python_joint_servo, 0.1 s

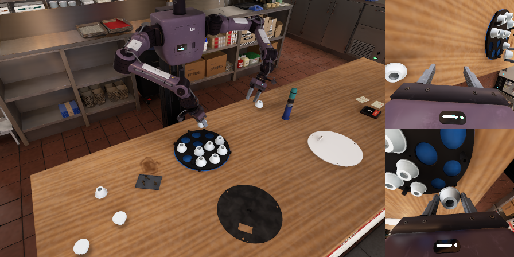R joints 90 44 -111 97 -49 15 46, 476 -103 99, -5 44 -89, -99 -15 -2, 54. L joints 72 80 -91 104 -52 18 -63, 443 289 108, 13 -52 -84, 0 -85 53, 70. Torso joints 730. Base. Camera 1357 -681 928, -66 39 -64, 51 86 0
right.servo_j([1.566, 0.771, -1.943, 1.700, -0.855, 0.269, 0.796])
right.gripper.move(0.054)
left.servo_j([1.248, 1.388, -1.594, 1.817, -0.900, 0.311, -1.098])
left.gripper.move(0.070)
torso.move(0.730)
base.move(0.000, 0.000, 0.000)

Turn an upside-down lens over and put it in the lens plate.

right.servo_j([1.661, 0.692, -2.018, 1.714, -0.945, 0.219, 0.870])
right.gripper.move(0.046)
left.servo_j([1.306, 1.385, -1.586, 1.819, -1.066, 0.204, -1.135])
torso.move(0.716)
